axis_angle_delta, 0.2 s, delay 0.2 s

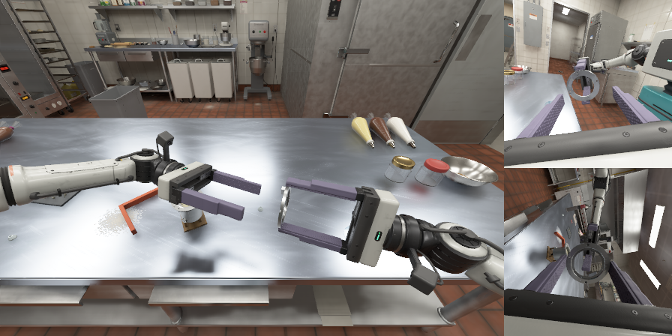R 413 -73 207, 35 94 -2, 32 -10 94, 90. L 430 9 212, -35 -94 -5, -89 31 34, 103. Base. Head 0 37. Camera 157 0 499, 79 0 -61, 0 -100 0

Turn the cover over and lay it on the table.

right position: -0.2 0.9 0.4; rotation: 0.94 -0.09 0.32 1.3; gripper: 8.7
left position: -0.7 -3.6 0.0; rotation: -0.92 0.36 0.17 2.7
base: 0.0 0.0 0.0
